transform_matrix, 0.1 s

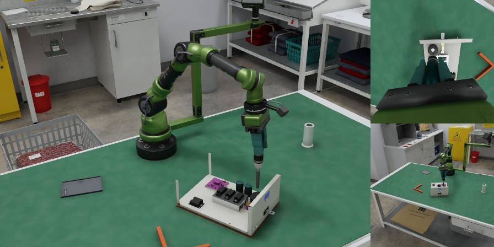R 514 140 229, 13 8 -99, 58 -81 1, 30. Camera 1417 -569 905, -79 40 -46, 47 88 -4
matrix: 0.805 0.580 0.126 0.514 0.574 -0.815 0.080 0.140 0.149 0.007 -0.989 0.229; gripper: 0.030

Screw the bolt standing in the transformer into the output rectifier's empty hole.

matrix: 0.805 0.579 0.125 0.515 0.574 -0.815 0.080 0.140 0.148 0.008 -0.989 0.221; gripper: 0.021
